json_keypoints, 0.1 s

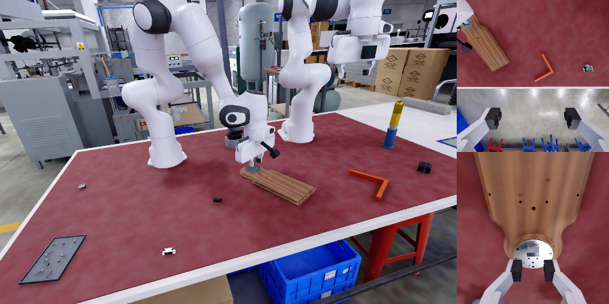R 328 -9 63, 0 0 -100, 46 -89 0, 27. L 450 290 396, 0 0 -100, 0 100 0, 80. Camera 1099 -320 519, -87 22 -44, 28 96 -6
{"right": {"points": [328.1, -9.4, 182.9, 316.8, 11.9, 63.0, 338.7, -29.8, 62.8]}, "left": {"points": [449.8, 290.0, 516.2, 450.1, 340.3, 396.3, 450.0, 240.3, 396.1]}}

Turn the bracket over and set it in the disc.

{"right": {"points": [328.5, -9.1, 196.1, 316.8, 11.9, 76.2, 338.7, -29.9, 76.0]}, "left": {"points": [449.9, 290.0, 516.4, 450.2, 340.3, 396.5, 450.1, 240.3, 396.3]}}
